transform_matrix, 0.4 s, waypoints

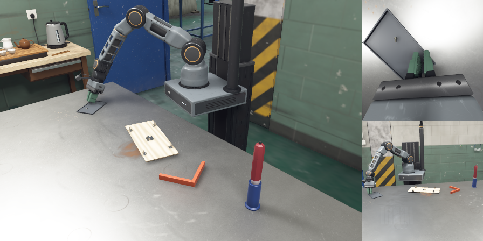R 533 -284 782, 45 10 -89, 21 -98 0, 10. Base. Camera 825 1337 1477, -40 -79 -47, -89 46 -2
matrix: 0.867 0.211 0.451 0.533 0.186 -0.978 0.100 -0.284 0.462 -0.003 -0.887 0.782; gripper: 0.010
base: 0.000 0.000 0.000

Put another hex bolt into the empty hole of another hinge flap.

matrix: 0.867 0.209 0.452 0.533 0.184 -0.978 0.100 -0.284 0.463 -0.003 -0.887 0.782; gripper: 0.006
